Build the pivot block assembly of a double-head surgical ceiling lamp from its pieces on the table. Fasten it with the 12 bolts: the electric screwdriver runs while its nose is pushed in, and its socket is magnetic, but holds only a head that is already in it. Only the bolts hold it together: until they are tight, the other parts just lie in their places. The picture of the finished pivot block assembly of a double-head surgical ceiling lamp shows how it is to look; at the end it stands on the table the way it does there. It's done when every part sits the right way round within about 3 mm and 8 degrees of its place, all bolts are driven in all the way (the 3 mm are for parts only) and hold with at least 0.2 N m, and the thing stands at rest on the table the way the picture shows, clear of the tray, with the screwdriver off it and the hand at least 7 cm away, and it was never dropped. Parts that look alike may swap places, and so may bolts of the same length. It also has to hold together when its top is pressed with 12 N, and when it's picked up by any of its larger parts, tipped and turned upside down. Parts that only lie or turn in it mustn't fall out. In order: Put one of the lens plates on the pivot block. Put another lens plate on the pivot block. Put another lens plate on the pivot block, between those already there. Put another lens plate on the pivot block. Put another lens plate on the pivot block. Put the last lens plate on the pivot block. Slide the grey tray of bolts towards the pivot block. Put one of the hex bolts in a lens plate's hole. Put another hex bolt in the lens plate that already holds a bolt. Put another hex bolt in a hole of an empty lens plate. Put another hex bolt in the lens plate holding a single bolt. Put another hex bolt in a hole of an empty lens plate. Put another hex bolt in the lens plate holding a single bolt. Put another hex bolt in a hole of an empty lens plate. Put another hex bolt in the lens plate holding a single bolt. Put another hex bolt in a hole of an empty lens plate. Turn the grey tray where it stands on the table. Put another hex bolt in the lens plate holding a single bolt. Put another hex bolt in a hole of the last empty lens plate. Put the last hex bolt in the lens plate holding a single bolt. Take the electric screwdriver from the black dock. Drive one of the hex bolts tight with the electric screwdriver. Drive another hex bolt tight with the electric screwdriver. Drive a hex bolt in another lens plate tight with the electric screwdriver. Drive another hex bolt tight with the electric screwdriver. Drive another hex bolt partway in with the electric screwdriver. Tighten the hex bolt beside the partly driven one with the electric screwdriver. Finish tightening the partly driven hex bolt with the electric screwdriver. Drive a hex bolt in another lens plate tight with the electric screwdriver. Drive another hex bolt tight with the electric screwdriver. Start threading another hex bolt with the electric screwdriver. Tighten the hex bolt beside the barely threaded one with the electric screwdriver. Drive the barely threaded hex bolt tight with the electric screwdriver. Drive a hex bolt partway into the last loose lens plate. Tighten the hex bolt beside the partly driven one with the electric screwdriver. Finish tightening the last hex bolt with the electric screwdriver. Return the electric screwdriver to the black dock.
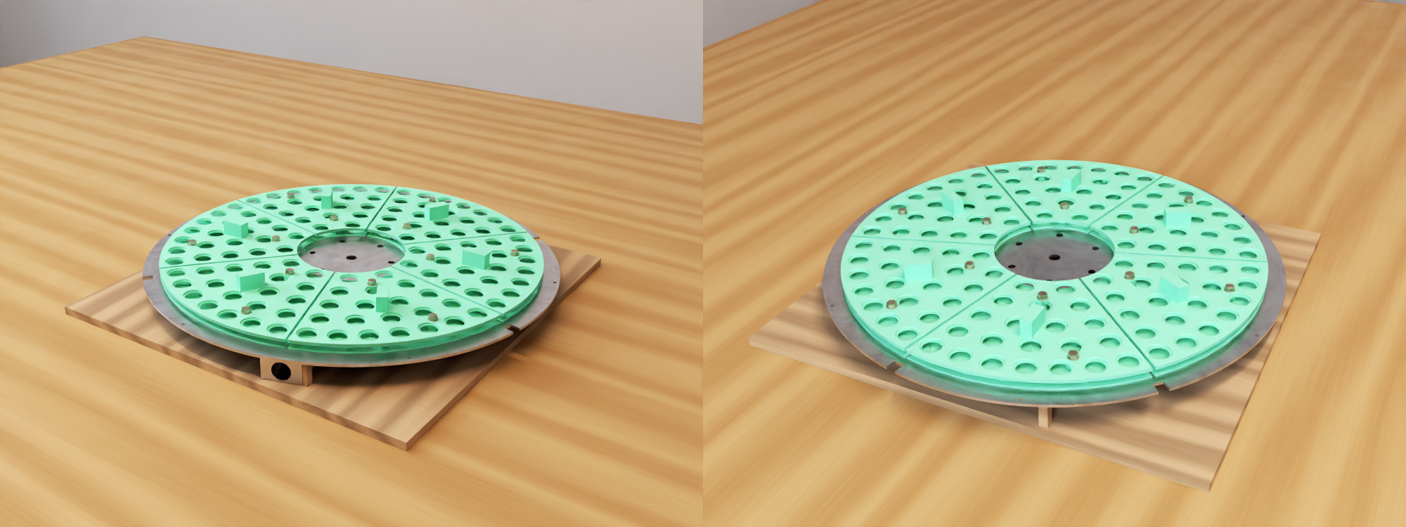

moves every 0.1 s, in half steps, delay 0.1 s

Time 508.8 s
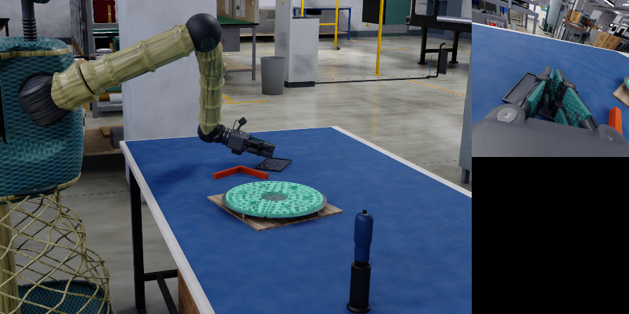C516 R529647790595527482481500402006e474537726

R501470491501500503500
R500464484500500507500e488470465
R501462470502500513500
R504466456503500518500e483462421
R507472440506500526500
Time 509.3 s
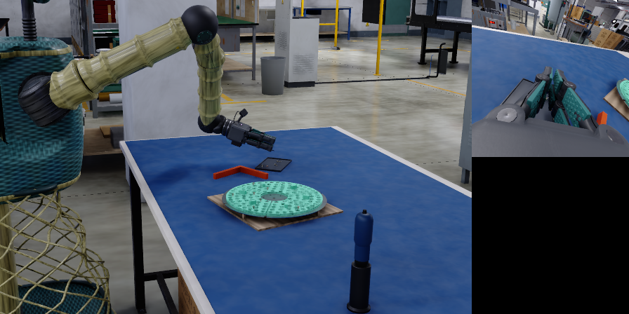C516 R530639785592534482481500402006e470528713

R508478426506500534500e474468381
R509486413509502537500
R511494405509506540500e466486367
R511498405508512542500
R512498408509520540500e471502402
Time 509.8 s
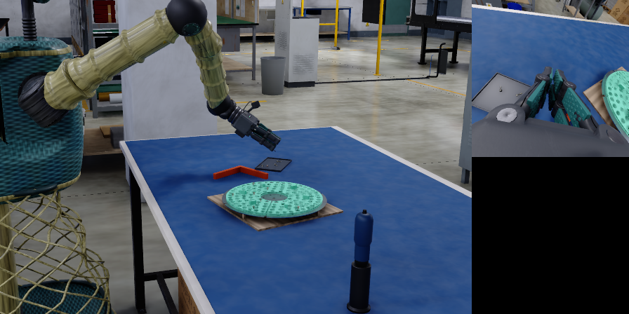C516 R532635763576562483478500403006e462523681

R509498413511530537500
R510502415512538535500e483514437
R508500419514546531500
R506500422516552528500
R506500422516556525500e494524455
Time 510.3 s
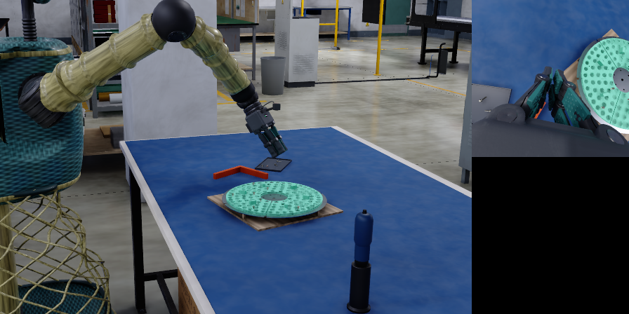C516 R535635740545585473447501415006e457526663

R504502421518556524500
R502502420520558521500
R499500421522558517500e481534436
R497500422524556514500
R496502419527556513500
